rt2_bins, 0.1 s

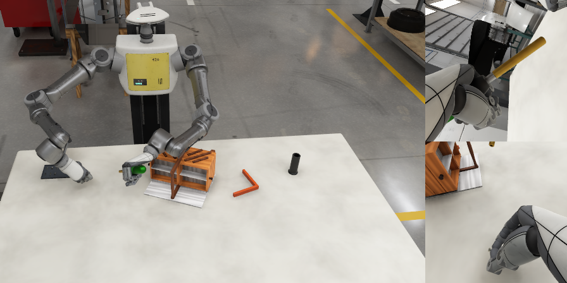R 618 -296 68, -61 24 -75, 70 62 -37, 0, tips 19 45 122, 20 57 123, 7 47 74, -11 45 67. L 851 -95 181, 67 -14 -73, -21 91 -37, 0, tips 22 -64 115, 22 -41 73, 6 -40 73, -10 -36 67. Base. Camera 2077 -5 1333, -78 15 -60, 15 99 5

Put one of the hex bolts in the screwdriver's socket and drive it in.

0 133 137 131 131 134 104 255 128 128 128 128 128 128 128 128 128 128 128 128 128 128 128 128 128 128 255 128 128 128 128 128 128 127 128 128 128 128 128 128 128 128
